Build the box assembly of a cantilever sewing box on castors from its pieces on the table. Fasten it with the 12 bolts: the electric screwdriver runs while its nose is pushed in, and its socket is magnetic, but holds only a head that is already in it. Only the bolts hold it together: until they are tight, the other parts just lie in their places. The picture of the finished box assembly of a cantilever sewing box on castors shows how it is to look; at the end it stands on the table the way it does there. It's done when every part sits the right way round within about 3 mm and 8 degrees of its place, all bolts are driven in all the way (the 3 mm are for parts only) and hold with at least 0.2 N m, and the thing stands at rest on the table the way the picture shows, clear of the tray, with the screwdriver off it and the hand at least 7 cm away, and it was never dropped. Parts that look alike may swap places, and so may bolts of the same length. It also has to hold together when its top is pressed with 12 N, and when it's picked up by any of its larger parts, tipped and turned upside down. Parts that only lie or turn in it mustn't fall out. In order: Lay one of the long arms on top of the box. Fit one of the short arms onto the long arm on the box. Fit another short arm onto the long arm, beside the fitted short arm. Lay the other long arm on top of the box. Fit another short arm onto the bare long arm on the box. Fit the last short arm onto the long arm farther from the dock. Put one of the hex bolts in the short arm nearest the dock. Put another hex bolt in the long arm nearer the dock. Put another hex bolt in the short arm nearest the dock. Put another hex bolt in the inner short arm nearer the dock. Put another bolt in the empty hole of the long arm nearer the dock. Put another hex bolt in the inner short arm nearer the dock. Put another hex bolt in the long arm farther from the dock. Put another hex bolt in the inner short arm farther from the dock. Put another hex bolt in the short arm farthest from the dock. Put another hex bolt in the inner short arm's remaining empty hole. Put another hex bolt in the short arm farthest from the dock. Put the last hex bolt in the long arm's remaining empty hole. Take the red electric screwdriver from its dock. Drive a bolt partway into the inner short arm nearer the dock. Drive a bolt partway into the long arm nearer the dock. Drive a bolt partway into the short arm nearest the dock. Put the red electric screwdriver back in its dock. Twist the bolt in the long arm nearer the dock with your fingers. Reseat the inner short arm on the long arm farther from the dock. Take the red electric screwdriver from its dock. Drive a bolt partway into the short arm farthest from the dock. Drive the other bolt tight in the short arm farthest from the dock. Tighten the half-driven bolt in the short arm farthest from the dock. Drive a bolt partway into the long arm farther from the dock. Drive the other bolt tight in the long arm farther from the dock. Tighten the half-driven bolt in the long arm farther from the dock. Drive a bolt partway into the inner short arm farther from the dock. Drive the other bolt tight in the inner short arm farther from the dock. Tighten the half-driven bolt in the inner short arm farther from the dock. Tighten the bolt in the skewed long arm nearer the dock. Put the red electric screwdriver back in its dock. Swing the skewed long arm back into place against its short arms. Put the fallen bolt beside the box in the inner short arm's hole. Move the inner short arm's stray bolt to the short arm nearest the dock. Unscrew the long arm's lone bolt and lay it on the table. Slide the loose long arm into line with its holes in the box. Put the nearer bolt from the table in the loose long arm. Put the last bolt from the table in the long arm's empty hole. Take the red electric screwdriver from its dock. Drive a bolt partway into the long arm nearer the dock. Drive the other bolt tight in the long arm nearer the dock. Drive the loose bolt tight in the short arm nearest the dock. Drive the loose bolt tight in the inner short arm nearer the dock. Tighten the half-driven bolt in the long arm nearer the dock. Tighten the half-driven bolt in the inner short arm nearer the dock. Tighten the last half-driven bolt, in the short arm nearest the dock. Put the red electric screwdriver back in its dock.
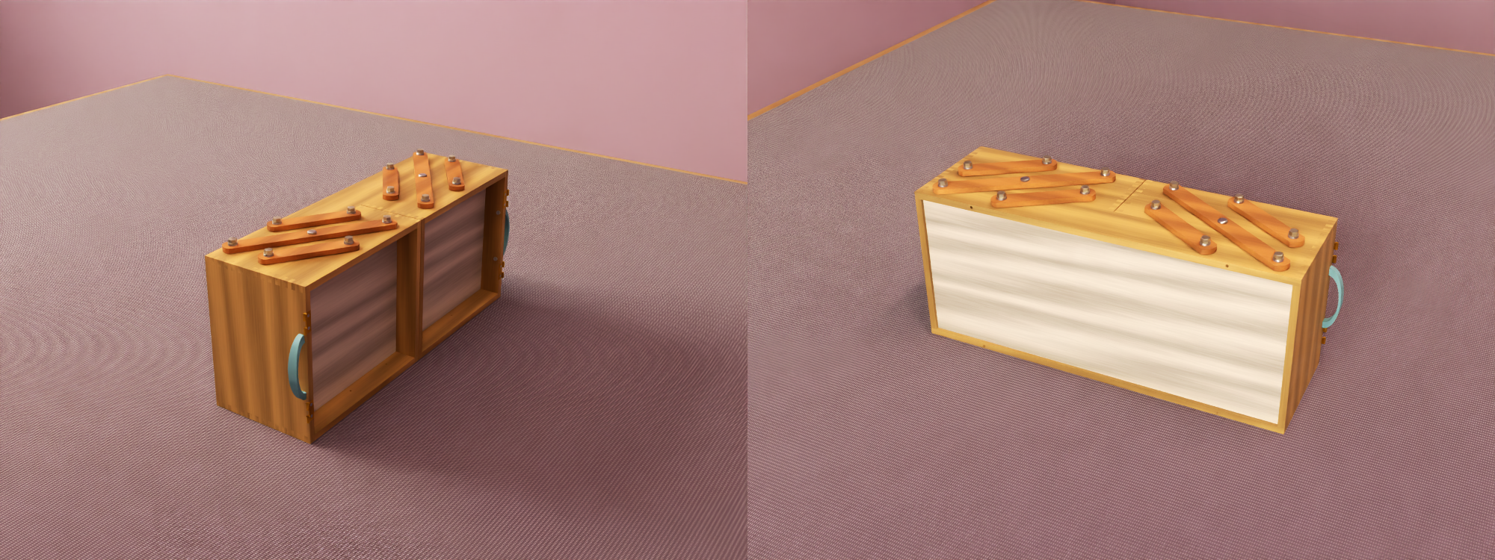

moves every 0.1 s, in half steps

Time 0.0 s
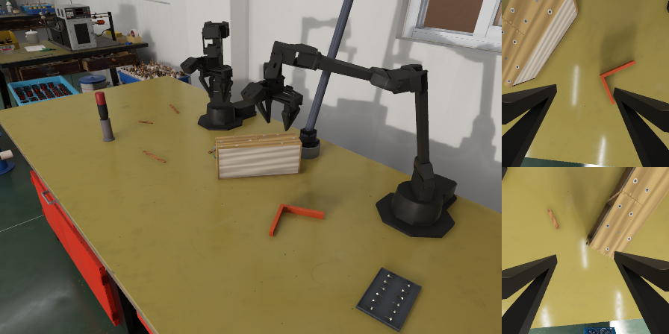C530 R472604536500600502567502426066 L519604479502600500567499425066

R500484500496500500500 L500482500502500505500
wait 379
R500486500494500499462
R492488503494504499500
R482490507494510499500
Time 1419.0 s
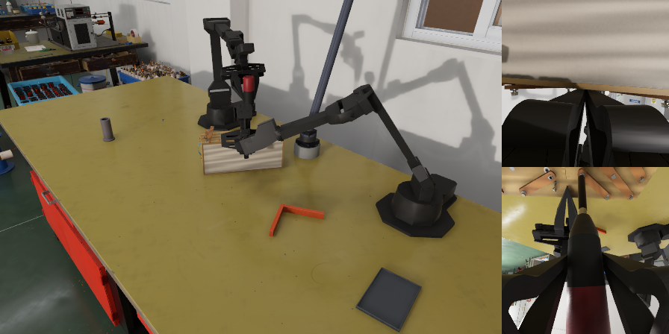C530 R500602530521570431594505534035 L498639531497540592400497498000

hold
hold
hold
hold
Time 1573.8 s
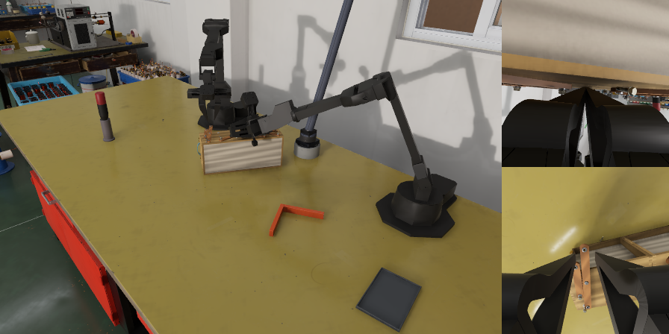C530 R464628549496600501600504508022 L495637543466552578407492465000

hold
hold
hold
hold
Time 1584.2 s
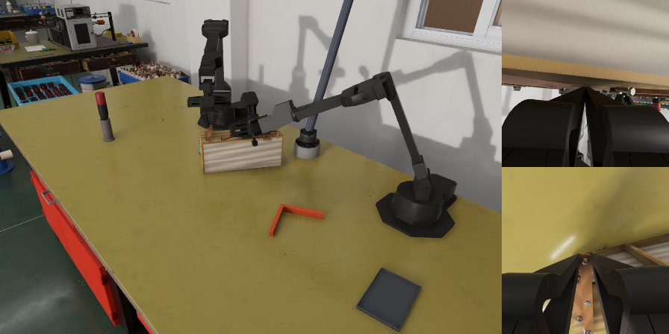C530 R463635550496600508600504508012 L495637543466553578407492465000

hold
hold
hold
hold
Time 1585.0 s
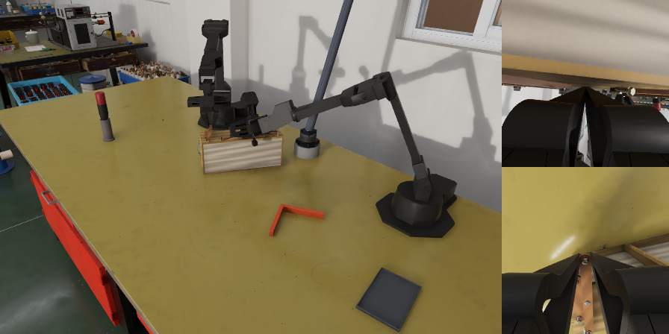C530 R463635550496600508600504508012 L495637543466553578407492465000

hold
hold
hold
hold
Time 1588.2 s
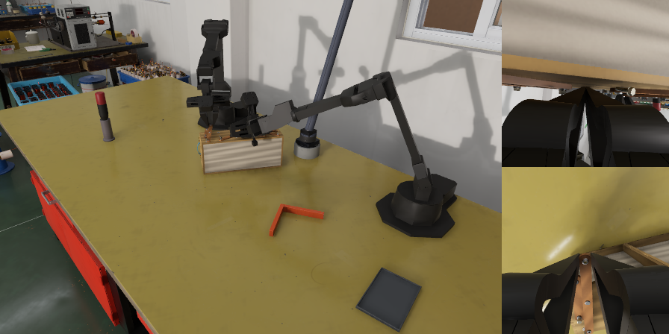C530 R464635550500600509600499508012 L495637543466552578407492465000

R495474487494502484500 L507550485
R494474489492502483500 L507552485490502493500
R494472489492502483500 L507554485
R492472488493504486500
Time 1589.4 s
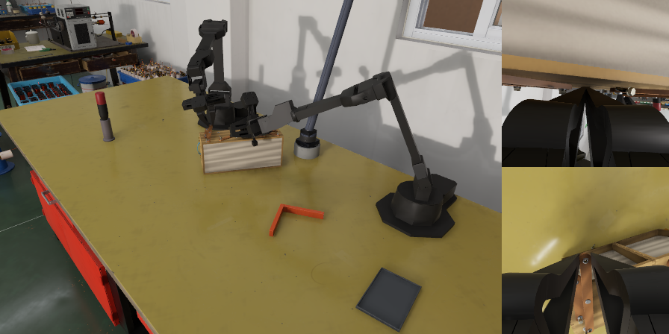C530 R464635550516598510598484506012 L495637543466552578407492465000

hold
hold
hold
hold
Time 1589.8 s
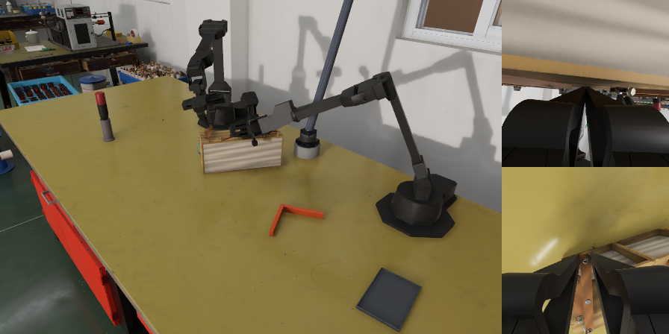C530 R464635550516598510598484506012 L495637543466552578407492465000

hold
hold
hold
hold
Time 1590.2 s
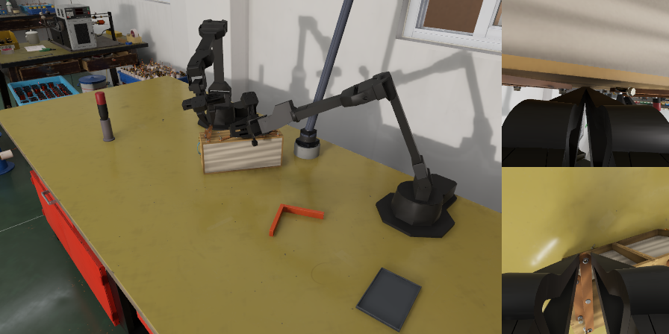C530 R464635550516598511598484506012 L495637543466552578407492465000

hold
hold
hold
hold
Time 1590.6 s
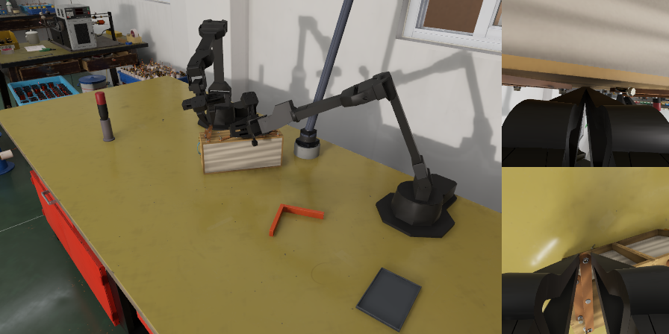C530 R464635550516598511598484506012 L495637543466552578407492465000

hold
hold
hold
hold
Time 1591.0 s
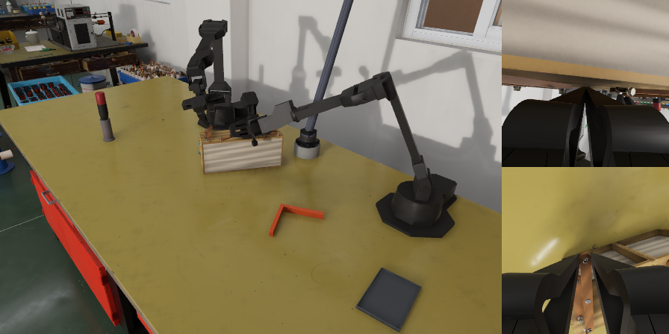C530 R464635550516598511598483506012 L495637543466552578407492465000

hold
hold
hold
hold
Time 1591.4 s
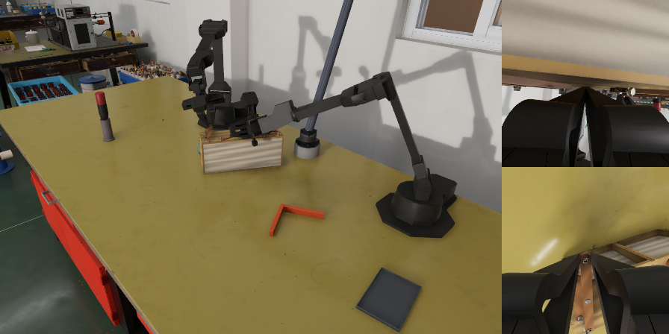C530 R464635550516598511598483506012 L495637543466552578407492465000

hold
hold
hold
hold
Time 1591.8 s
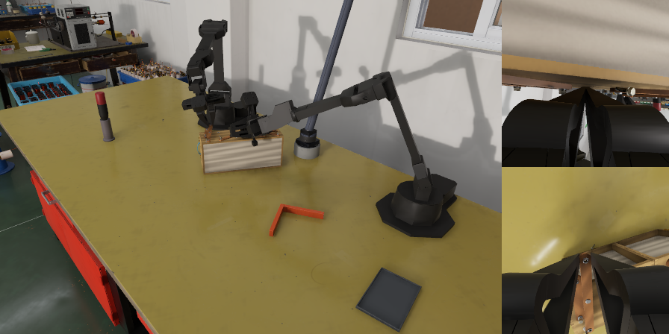C530 R464635550516598511598483506012 L495637543466552578407492465000

hold
hold
hold
hold
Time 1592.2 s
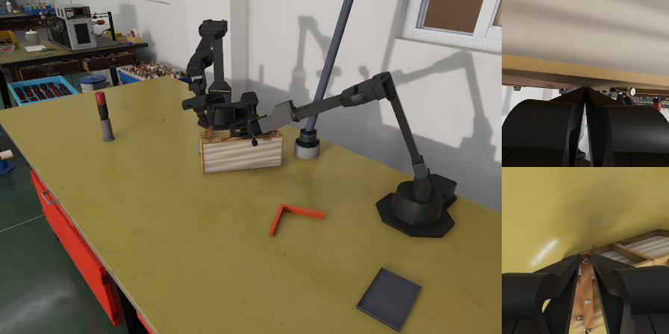C530 R464634550516598511598483506012 L495637543466552578407492465000

hold
hold
hold
hold
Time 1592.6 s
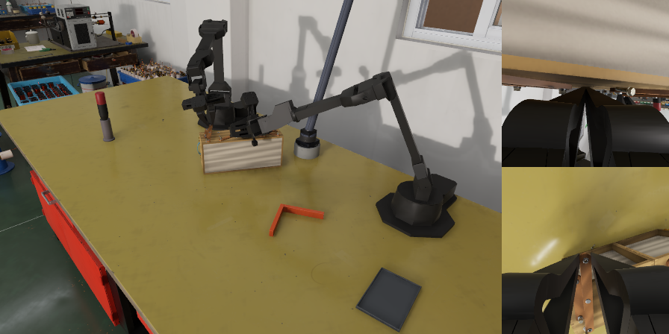C530 R464634550516598511598483506012 L495637543466552578407492465000

hold
hold
hold
hold
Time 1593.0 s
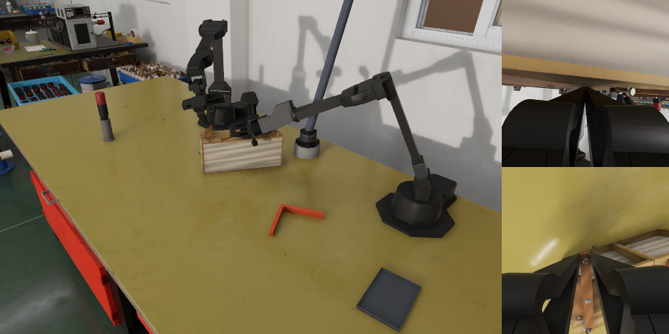C530 R464634550516598511598483506012 L495637543466552578407492465000

hold
hold
hold
hold
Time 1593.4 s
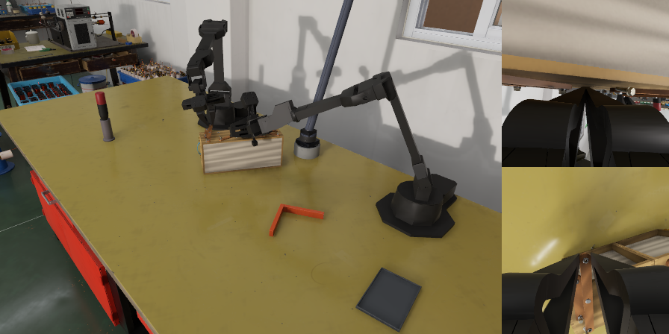C530 R464634550516598511598483506012 L495637543466552578407492465000

hold
hold
hold
hold
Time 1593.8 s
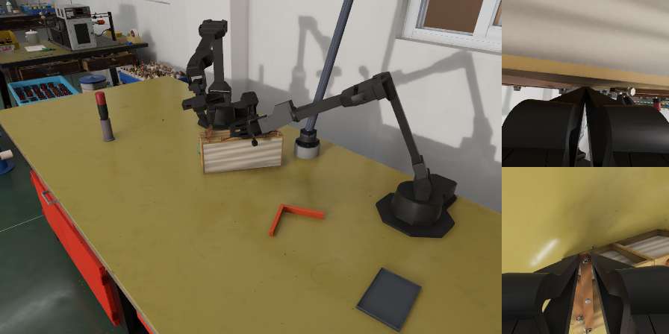C530 R464634550516598511598483506012 L495637543466552578407492465000

hold
hold
hold
hold
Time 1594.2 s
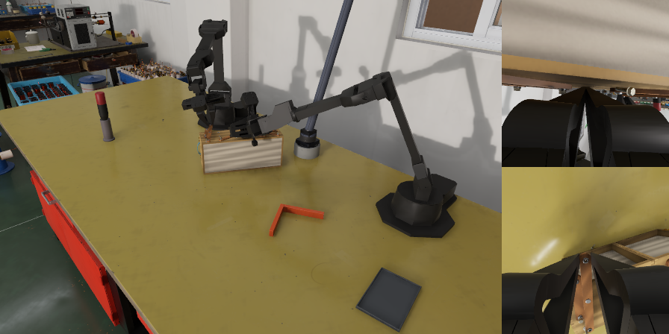C530 R464634550516598511598483506012 L495637543466552578407492465000

hold
hold
hold
hold
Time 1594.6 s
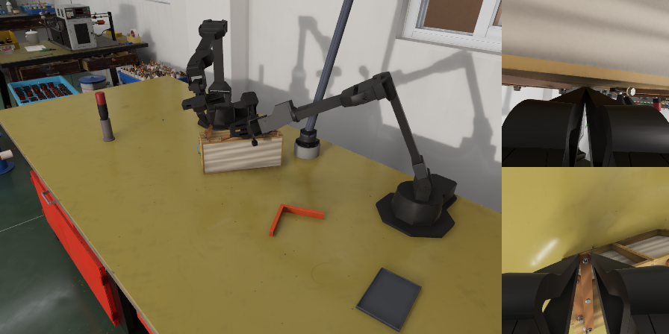C530 R464634550516598511598483506012 L495637543466552578407492465000

hold
hold
hold
R494476489490502502500 L506550487
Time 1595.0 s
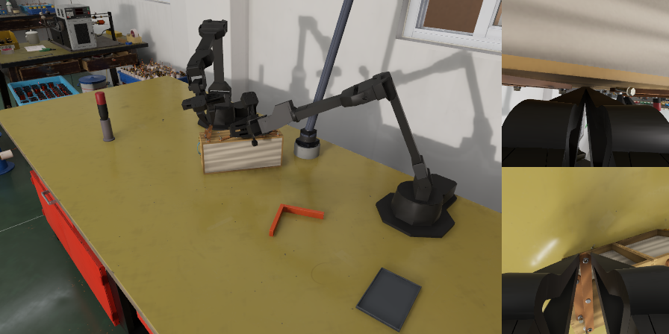C530 R464634550516598511598483506012 L495637543466552578407492465000

R497476492489502506500 L506544487492500494500
R499476493487502510500 L505538489
R501478494484502512500 L505532489493500497500
R501480494483500514500 L504526491
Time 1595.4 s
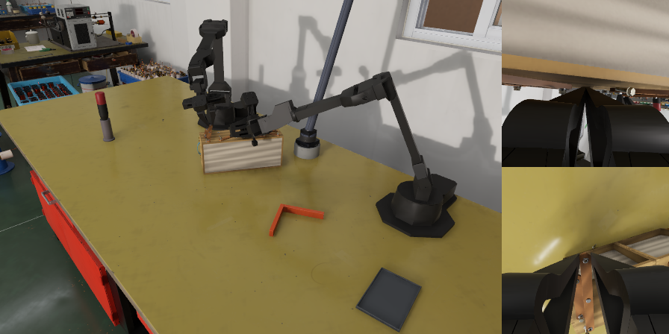C530 R464634550513599509599487506012 L495637543466552578407493465000

R501482492485500515500 L502522490495500498500
R501484492486500516500 L501516492496500500500
R503486493486500516500 L499510493
R503488493486498516500 L499508493
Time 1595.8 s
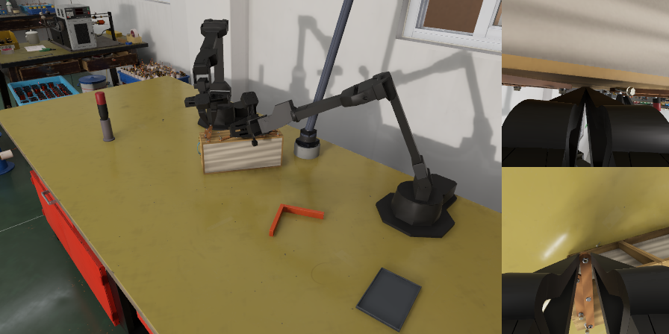C530 R464635550505600505600495506012 L495637543466553578407492465000

R503490493485498515500
R503490493485498513500
R503488493489500510500
R503486493490500507500
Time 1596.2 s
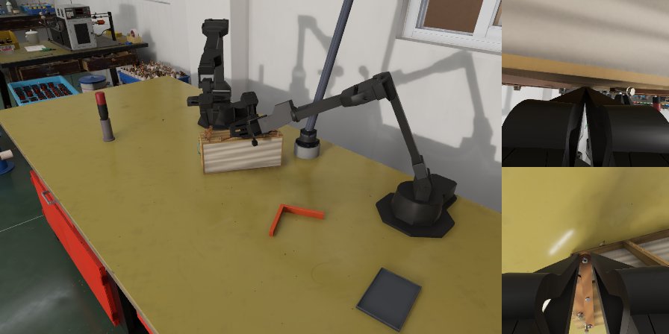C530 R463635550498600502600502506012 L495637542466553578407493465000

hold
hold
hold
hold
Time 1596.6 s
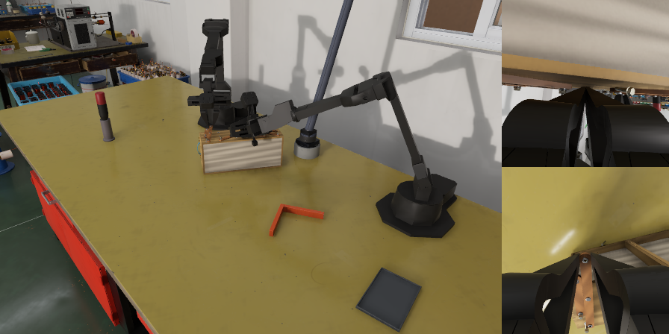C530 R463635550496600501600504506012 L495637542466553578407493465000

hold
hold
hold
hold
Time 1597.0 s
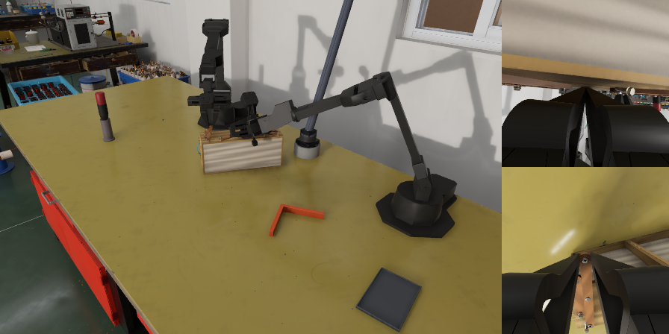C530 R463635550496600501600504506012 L495637542466553578407493465000

hold
hold
hold
hold
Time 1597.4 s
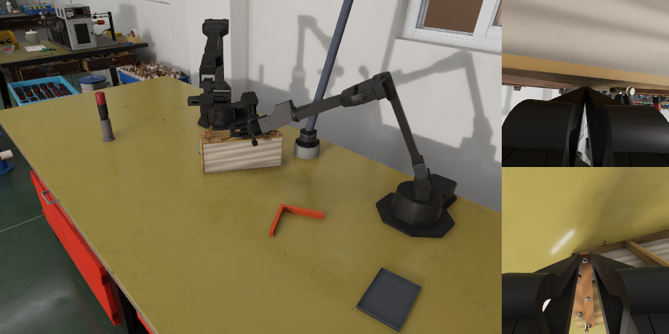C530 R463635550496600501600504506012 L495637542466553578407493465000

hold
hold
hold
hold
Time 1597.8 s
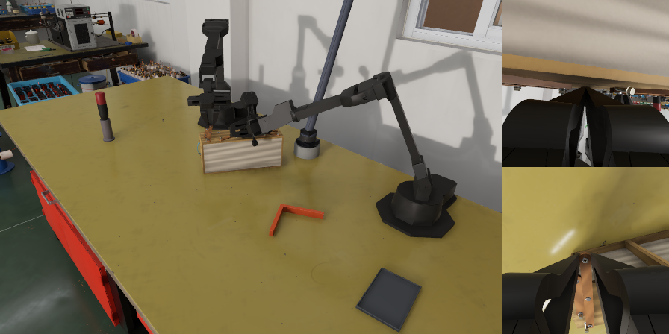C530 R463635550496600501600504506012 L495637542466553578407492465000

hold
hold
hold
hold
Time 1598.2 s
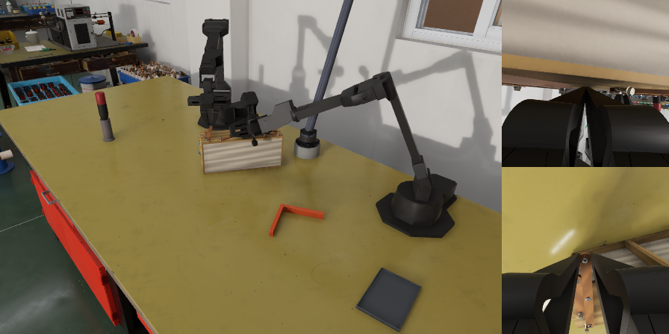C530 R463635550496600501600504506012 L495637542466553578407492465000

hold
hold
hold
hold
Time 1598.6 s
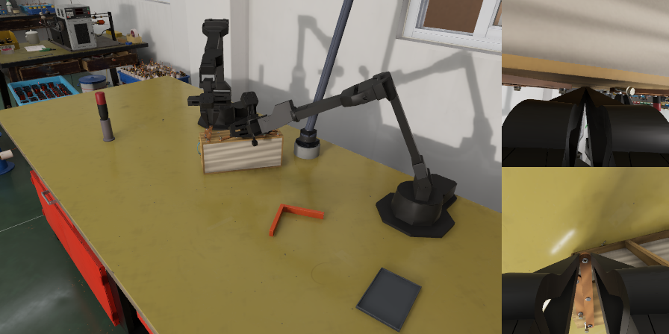C530 R463635550496600501600504506012 L495637542466553578407492465000

hold
hold
hold
hold
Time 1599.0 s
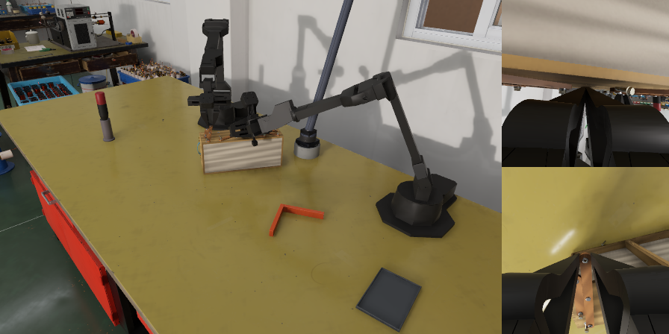C530 R463635550496600501600504506012 L495637542466553578407492465000

hold
hold
hold
hold
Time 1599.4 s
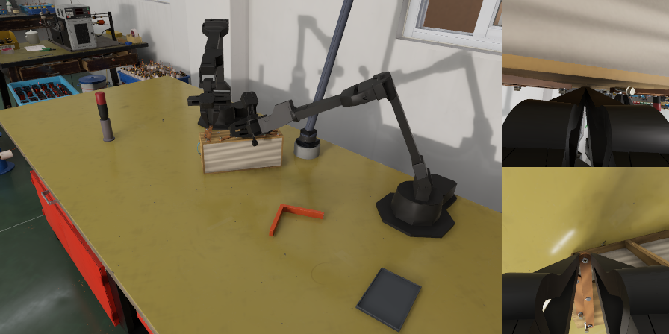C530 R463635550496600501600504506012 L495637542466553578407492465000

hold
hold
hold
hold
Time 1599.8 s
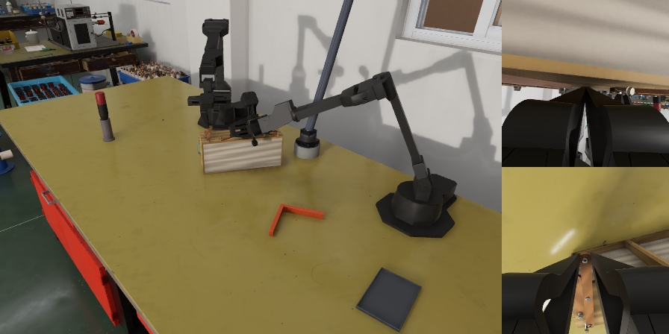C530 R463635550496600501600504506012 L495637542466553578407492465000

hold
hold
hold
hold
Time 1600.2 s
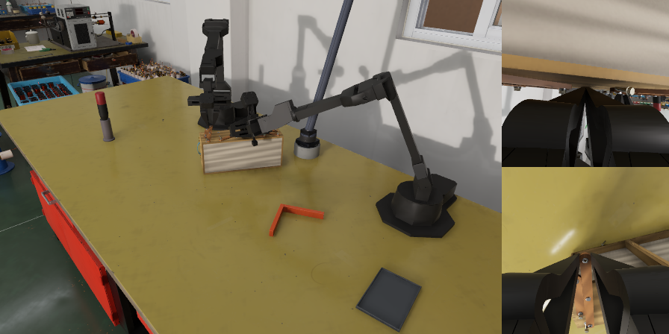C530 R463635550496600501600504506012 L495637542466553578407492465000

hold
hold
hold
hold
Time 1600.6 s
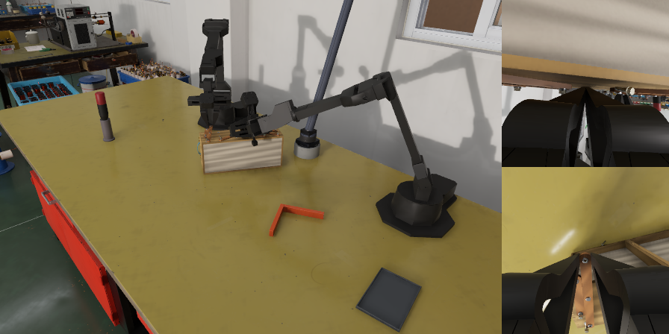C530 R463635550496600501600504506012 L495637542466553578407492465000

hold
hold
hold
hold
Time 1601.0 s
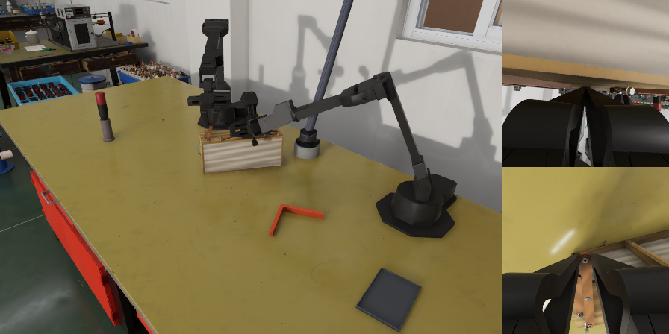C530 R463635550496600501600504506012 L495637542466553578407492465000

hold
hold
hold
hold
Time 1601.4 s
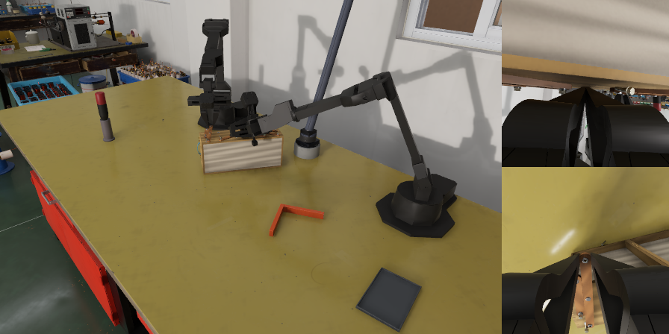C530 R463635550496600501600504506012 L495637542466553578407492465000

hold
hold
hold
hold
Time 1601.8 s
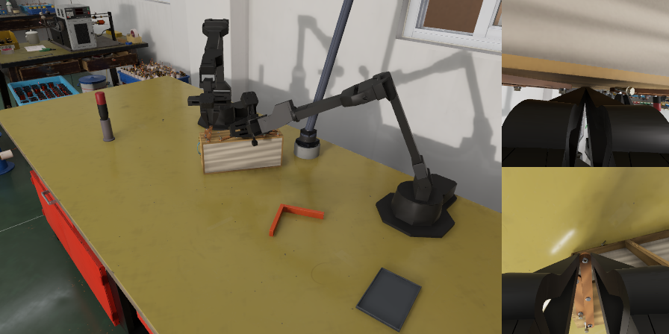C530 R463635550496600501600504506012 L495637542466553578407492465000

hold
hold
hold
hold
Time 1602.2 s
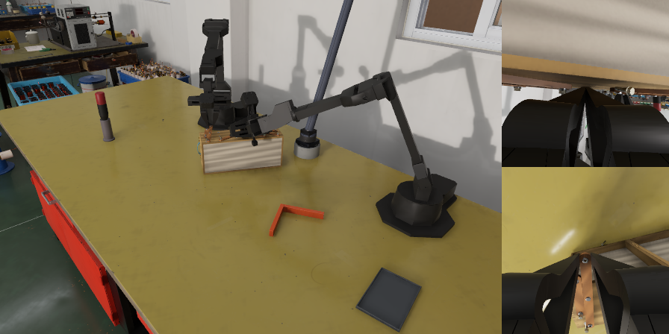C530 R463635550496600501600504506012 L495637542466553578407492465000

hold
hold
R503486493493500501514
R503486493493500501506
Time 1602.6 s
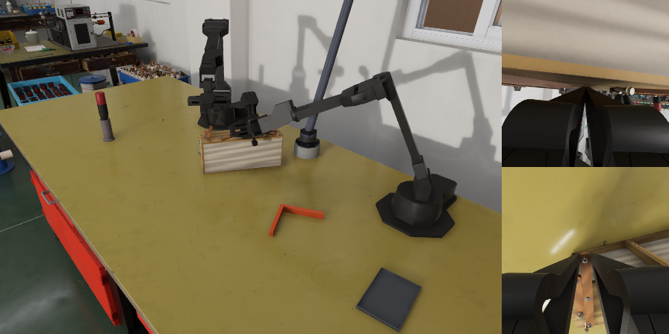C530 R463635550496600501600504506016 L495637542466553578407492465000

hold
hold
R503488497
R502490496496500498500
R501494498498500499500
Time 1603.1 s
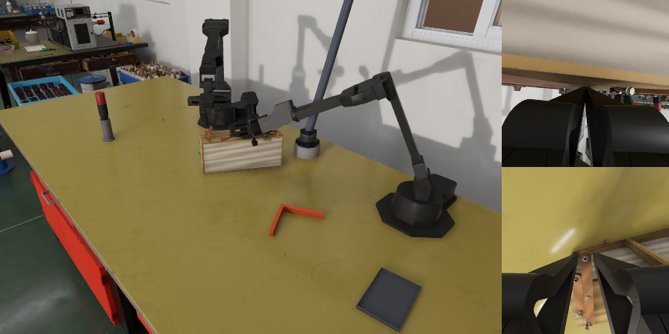C530 R463635549496600500600504506018 L495637542466553578407492465000

R501498498
R498502499500498500500
R499504497
R499504497
R499502497
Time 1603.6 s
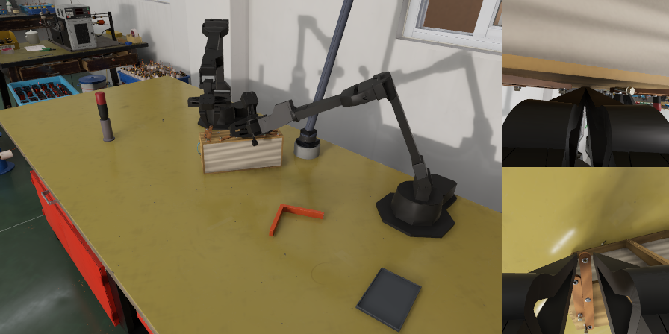C530 R463636549496600501600504507018 L495637542466553578407492465000

hold
hold
R501496498498498499482
hold
